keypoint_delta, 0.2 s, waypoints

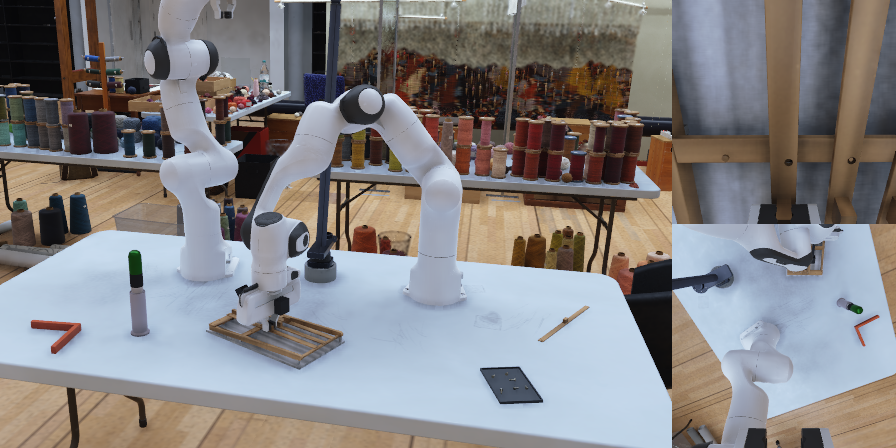R -284 20 1841, 0 100 1, -60 0 -80, 20. L -153 767 1600, 0 100 0, 60 0 80, 7. Camera 808, 1 30 95, 100 -2 0

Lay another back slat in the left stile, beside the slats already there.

R500500500500500500500500500 L499502502498500495505500506
